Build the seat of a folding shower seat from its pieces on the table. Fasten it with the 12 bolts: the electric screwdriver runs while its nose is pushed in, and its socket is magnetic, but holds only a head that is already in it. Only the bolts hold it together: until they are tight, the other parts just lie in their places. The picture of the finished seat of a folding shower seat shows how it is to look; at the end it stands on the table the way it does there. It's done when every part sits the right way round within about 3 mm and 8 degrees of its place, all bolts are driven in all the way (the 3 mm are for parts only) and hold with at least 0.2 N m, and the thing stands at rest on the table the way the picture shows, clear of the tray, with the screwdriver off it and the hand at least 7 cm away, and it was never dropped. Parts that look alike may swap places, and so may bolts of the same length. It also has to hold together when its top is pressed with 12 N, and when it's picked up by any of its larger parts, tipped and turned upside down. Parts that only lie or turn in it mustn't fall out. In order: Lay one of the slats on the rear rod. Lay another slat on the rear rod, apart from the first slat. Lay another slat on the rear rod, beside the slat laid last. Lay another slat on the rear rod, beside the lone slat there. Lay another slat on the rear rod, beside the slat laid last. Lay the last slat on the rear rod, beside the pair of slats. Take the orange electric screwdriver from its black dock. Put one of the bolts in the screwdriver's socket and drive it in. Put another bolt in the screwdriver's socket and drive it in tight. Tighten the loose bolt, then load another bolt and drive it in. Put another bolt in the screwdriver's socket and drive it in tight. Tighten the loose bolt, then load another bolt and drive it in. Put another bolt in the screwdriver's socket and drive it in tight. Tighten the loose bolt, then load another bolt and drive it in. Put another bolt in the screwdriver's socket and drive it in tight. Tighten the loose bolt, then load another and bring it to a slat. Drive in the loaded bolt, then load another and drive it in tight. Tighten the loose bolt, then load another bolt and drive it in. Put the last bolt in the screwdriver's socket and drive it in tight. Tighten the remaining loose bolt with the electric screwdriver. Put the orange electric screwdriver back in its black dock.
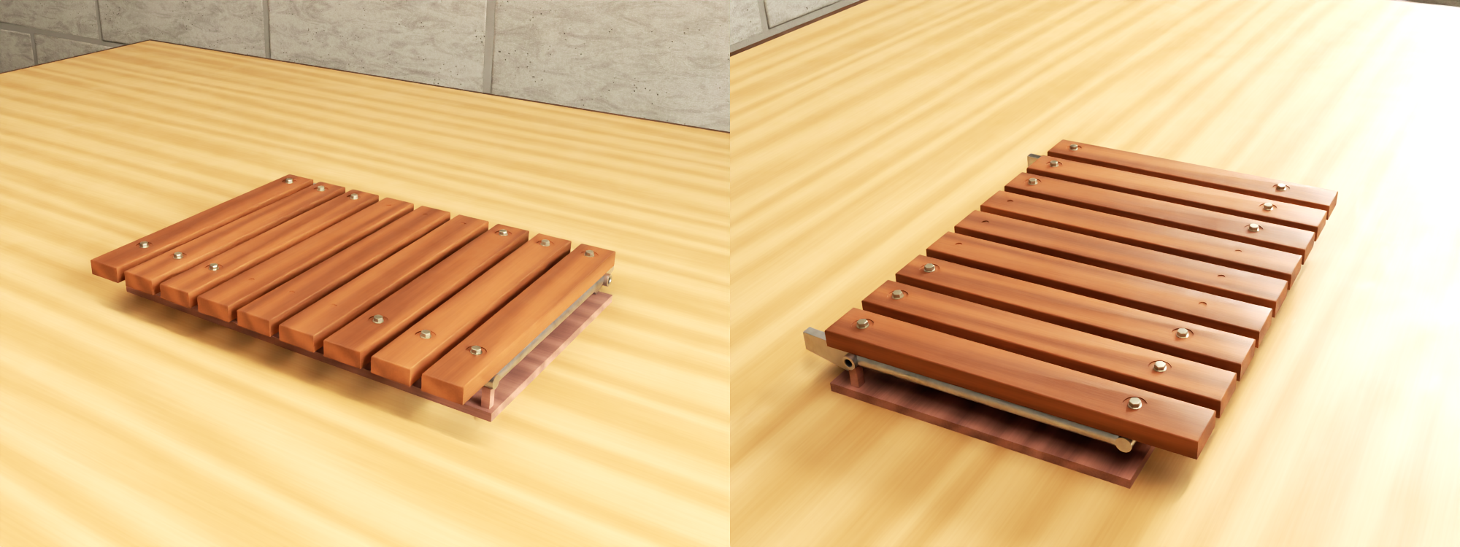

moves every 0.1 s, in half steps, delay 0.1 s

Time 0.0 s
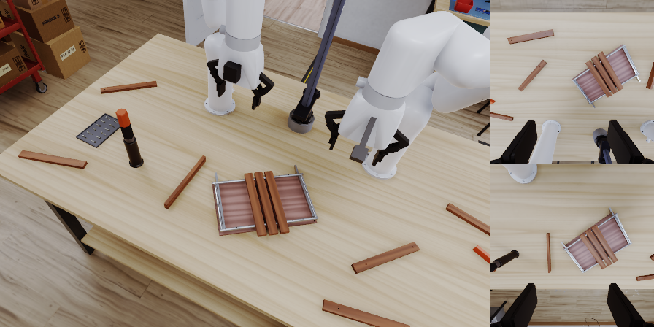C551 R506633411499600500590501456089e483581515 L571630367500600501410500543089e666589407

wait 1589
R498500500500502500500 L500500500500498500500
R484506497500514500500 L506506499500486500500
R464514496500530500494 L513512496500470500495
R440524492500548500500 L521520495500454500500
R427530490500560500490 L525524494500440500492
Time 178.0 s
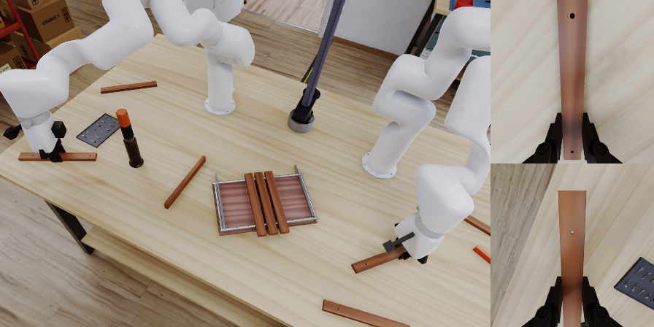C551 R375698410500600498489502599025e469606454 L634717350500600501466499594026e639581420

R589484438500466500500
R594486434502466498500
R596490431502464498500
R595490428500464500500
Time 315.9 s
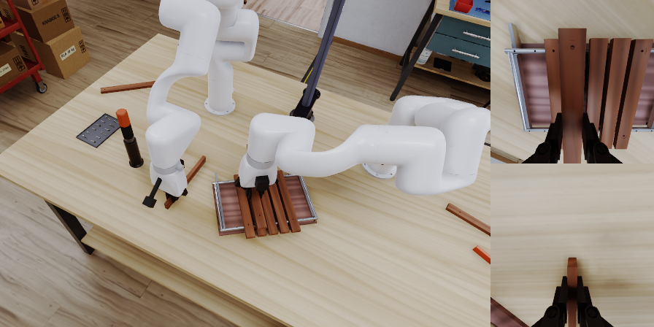C551 R460714390501600500411501546011e490590467 L529698385500600499599500517026e633616371

L606504519e599488502
L607502517
L603502517e601498513
L597502516
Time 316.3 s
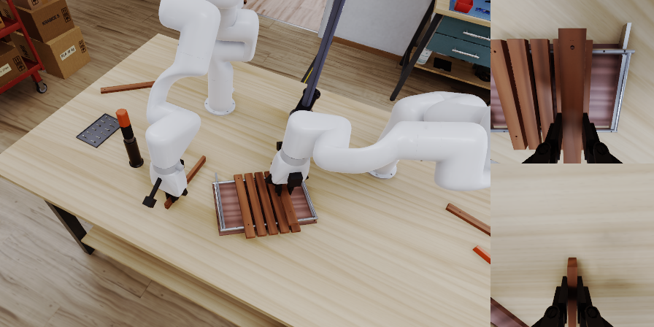C551 R460714390501600500411501546011e490590467 L551698389500600499599500517026e654613373

L575512510
L544522505e539510506
L520532503
L508538499
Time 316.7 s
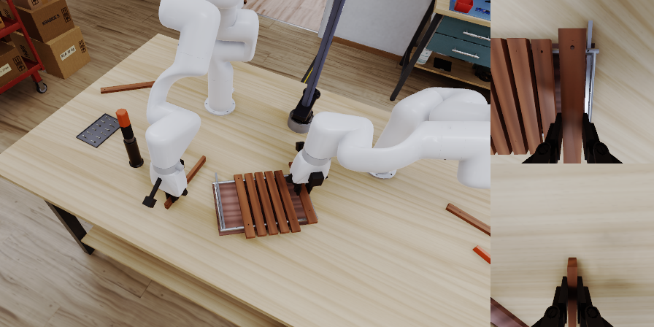C551 R460714390501600500411501546011e490590467 L562702391501600500599499517026e664615375

L500526500
hold
hold
L500498500
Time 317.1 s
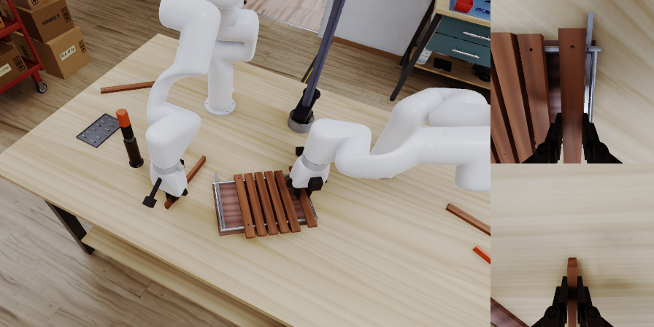C551 R461714390501600500411501546011e491590467 L562706391501600500599499517026e663615374

hold
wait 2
Le499488508
Le488444537
Le475408567
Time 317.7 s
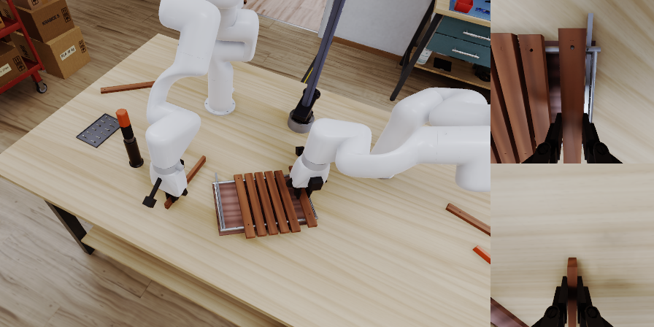C551 R460714390501600500411501546011e490590467 L562706391501600499599499517026e663614375

Le466400586
Le461410591
Le461426591
Le459438591
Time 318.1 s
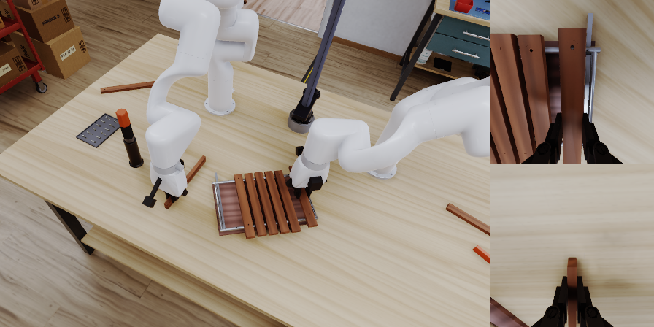C551 R460714390501600500411501547011e490590467 L562706391501600499599499517026e653591395

Le457448590
Le457460586
Le461470579
Le470482560
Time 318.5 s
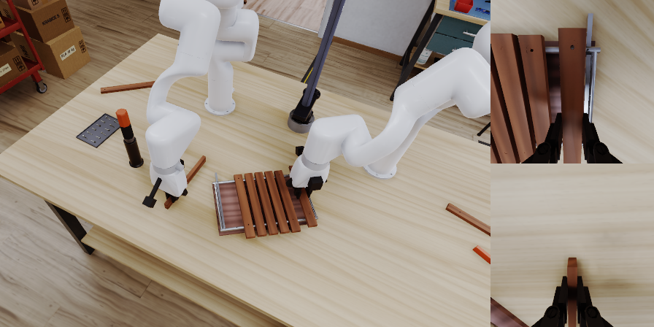C551 R460714390501600500411501546011e490590467 L562705391501600500599499517026e646584409

hold
hold
hold
hold
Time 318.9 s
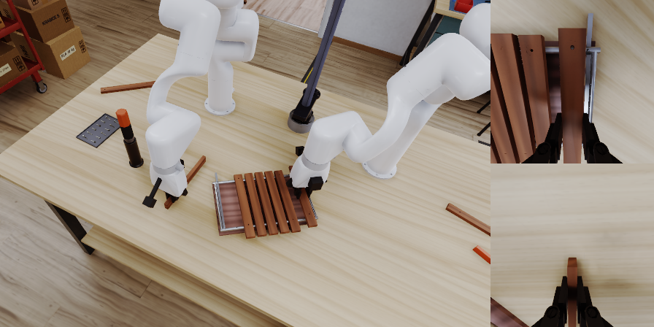C551 R460714390501600500411501546011e490590467 L562706391501600500599499517026e642582417

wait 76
L500502500
L500510500
L498516500
L498518500
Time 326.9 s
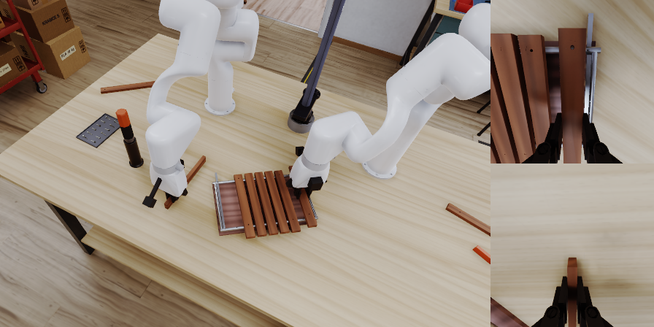C551 R460714390501600500411501546011e491590467 L562707391501600500599499517026e639581418

L498514500500500502500
L500514500
L500512500
hold
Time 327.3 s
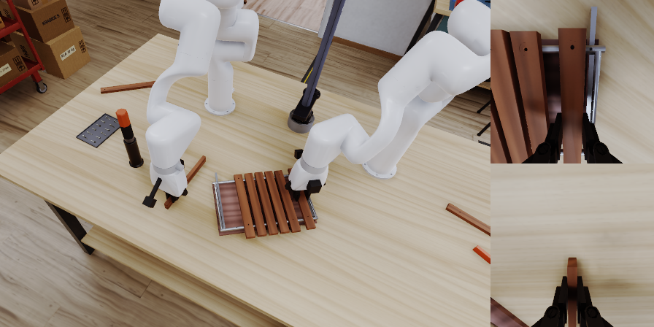C551 R461714390501600500411501546011e490590467 L562710391501600500599499517026e634581422

L500502500500498500515
L502502500500498500505
L502502500500500500500
hold
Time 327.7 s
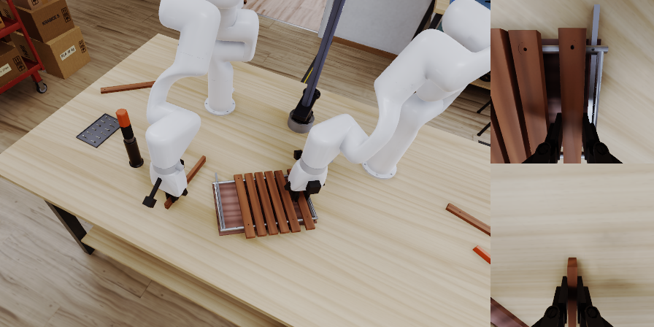C551 R460714390501600500411501546011e490590467 L561710391500600500598500517026e633581422

hold
hold
hold
hold
L500498500
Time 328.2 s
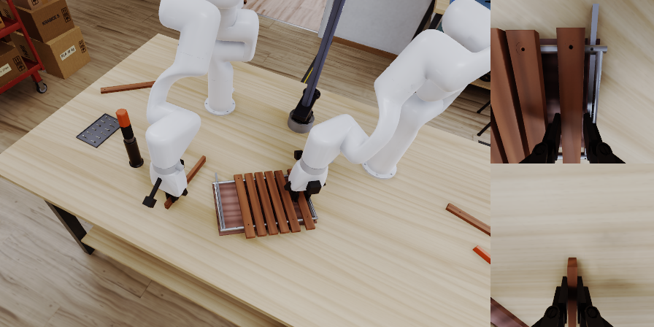C551 R460714390501600500411501546011e490590467 L562711391500600500599500517031e633581422

L500488500
L500478498
L498476498500504500500
L502484500500514500504
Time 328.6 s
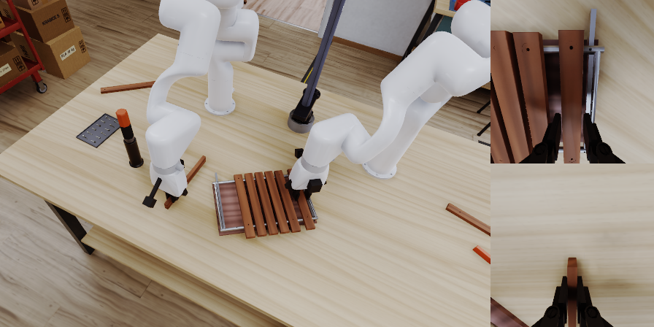C551 R460714390501600500411501546011e490590467 L562707391500600500599500516031e639581418

L506494501500538500500
L512500502500564498509
L513504504500580498500e528510468
L516504503500586500509
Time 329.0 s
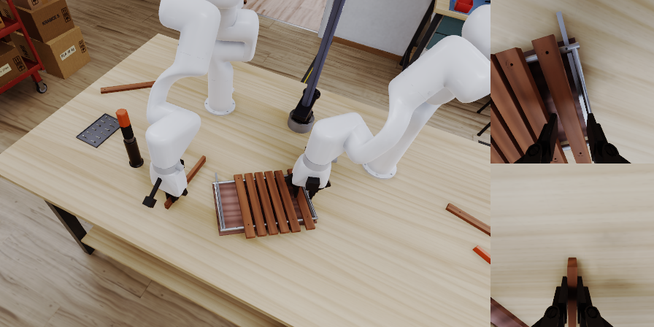C551 R460714390501600500411501546011e491590467 L563706391500600500597500476040e644582413

L518504503500586500500
L518502503500586500513e538516464
L518502503500586500500
L516500503500584500513e539522462
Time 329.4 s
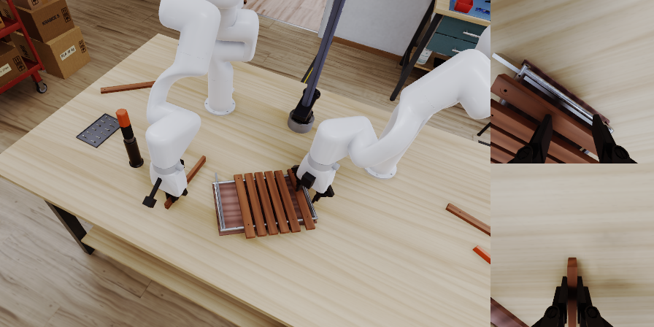C551 R460714390501600500411501546011e490590467 L567707392500600500564500423059e652586406

L515502505500582500500
L514508502500572500512
L510518504498546500500e503510482
L502524500498520500500
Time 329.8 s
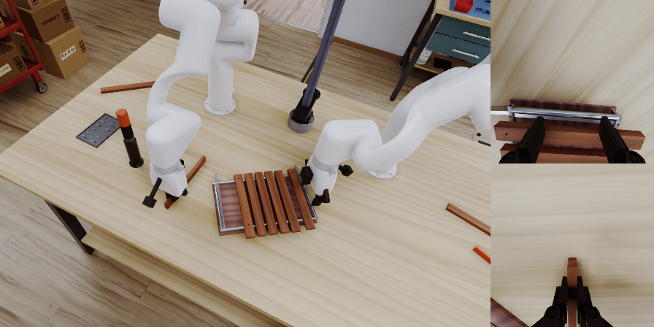C551 R460714390501600500411501546011e490590467 L570709392499600499519500402076e657590400

L496520497
L488510496
L487504496
L488502498
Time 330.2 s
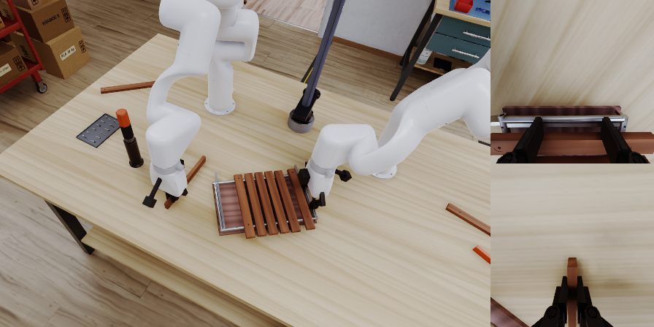C551 R461714390501600500411501546011e491590467 L569712392500600499517499401076e654589399

L488500496
L490500498
L492500501
L494498501
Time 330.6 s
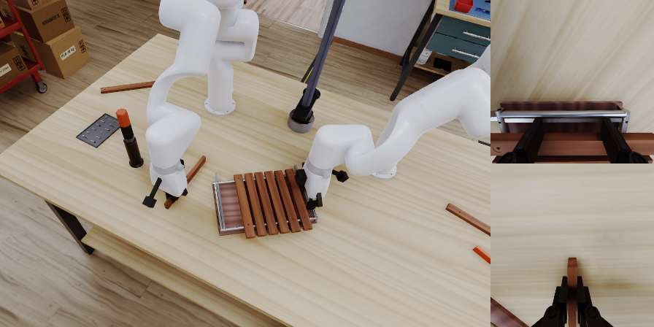C551 R460714390501600500411501546011e490590467 L566712392500600499517499402076e650589399

hold
L498500500
hold
hold
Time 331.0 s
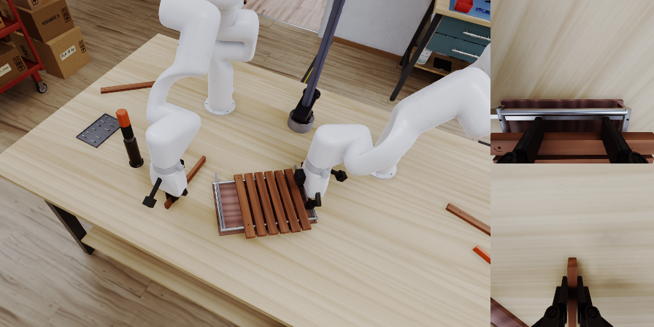C551 R460714390501600500411501546011e490590467 L566712392500600499517499401076e650589399

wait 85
L502496500500500500503
L506488501
L510476500500500500488
L510460500
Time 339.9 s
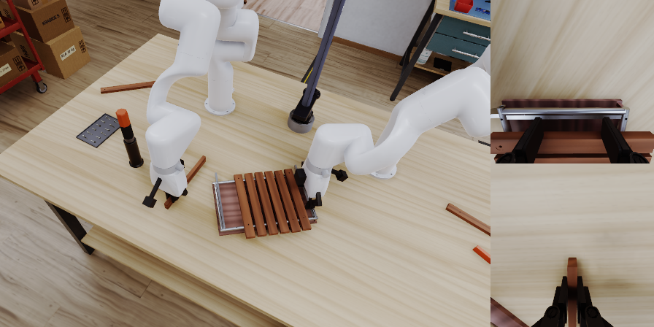C551 R460714390501600500411501546011e491590467 L566710392499600499517499401079e654589400

L506444501502500498473
L504434503
L504434501500500498474e551518496
L504446503
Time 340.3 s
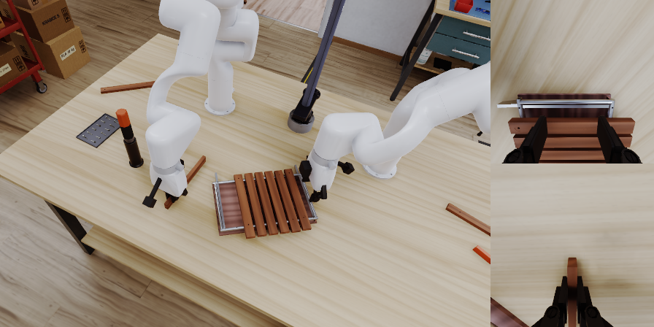C551 R460714390501600500411501546011e490590467 L568698392499600500517500401058e665592400

L502462500
hold
L500496500
hold
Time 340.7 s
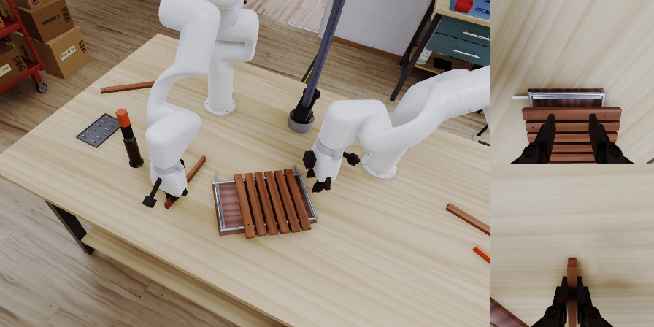C551 R460714390501600500411501546011e491590467 L568692392500600500517500401046e668593400

hold
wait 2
L500498498
L496486487498494502500
L488458462491480503500e498486526
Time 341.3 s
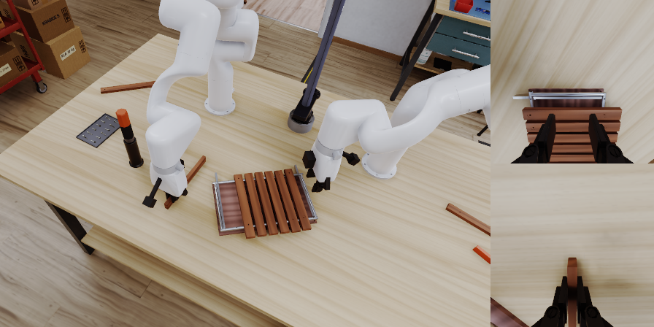C551 R460714390501600500411501546011e491590467 L568692392500600500517500401046e667593400

L476420435485466504500e487470553
L466386423481454505500e474460571
L457364428479444507500e458456584
L445354452481440507500e437456589
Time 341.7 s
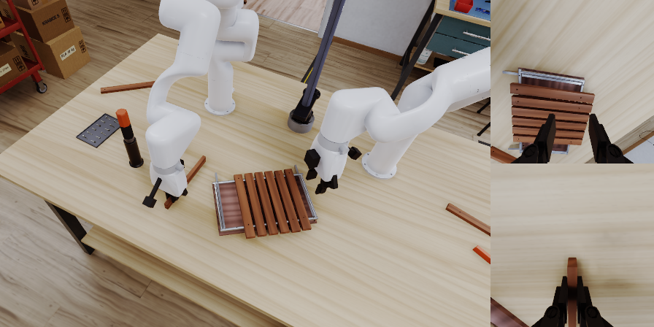C551 R460714390501600500411501546011e490590467 L563673378498599488544490411046e663586414

L427360486487442506500e415462585
L412384520495448505500e399472573
L399420546503454505500e390484553
L390452563512460504500
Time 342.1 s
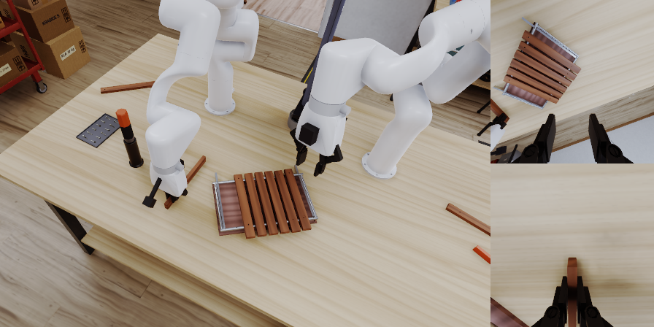C551 R460714390501600500411501547011e490590467 L547646377500598480576487437046e644580429

L397478570520468503500
L414492565524476502500
L430498555522482502500e435512491
L453502537516488501500
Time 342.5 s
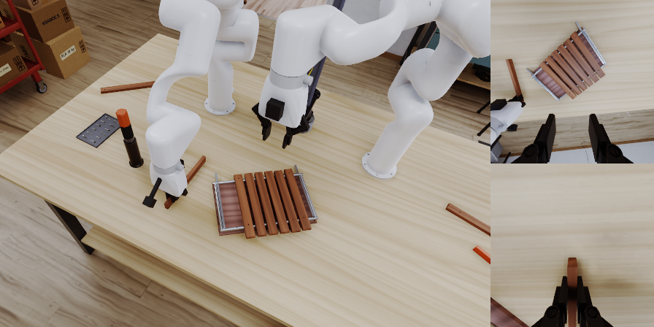C551 R460714390501600500411501546011e490590467 L527641391501600493588496453046e626581429

L477500516510494502500
L493500505
hold
hold
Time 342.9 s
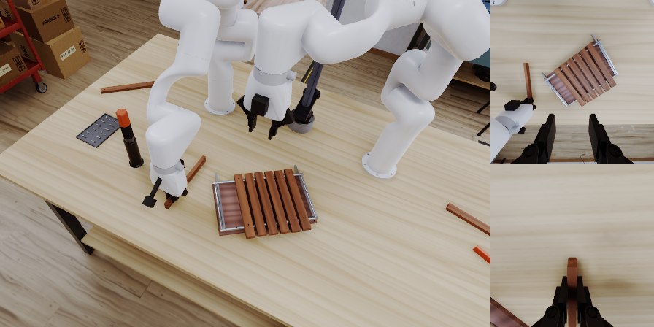C551 R460714390501600500411501546011e490590467 L522641394501600499590499457046e623582428

hold
hold
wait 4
R500484500
R500462500
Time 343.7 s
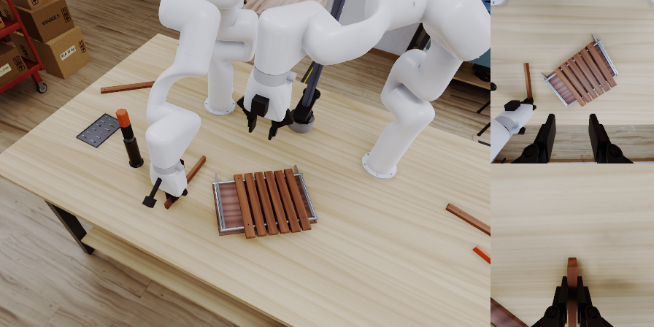C551 R461714390501600500411501546011e491590468 L523641394501600499590499457046e623582428

R501438496498500500500
R505432497499500496500
R508422487496500489500
R512416476491500478500
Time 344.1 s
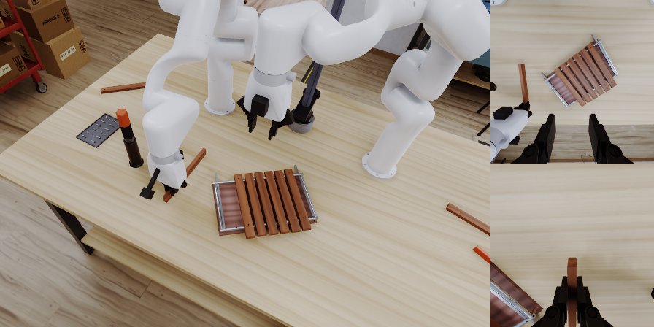C551 R461700389505600497412505547011e490586476 L523641394501600499590499457046e623582428

R519410460485500467500
R523404449479498456500
R526400441476498449500
R528400440476498449500
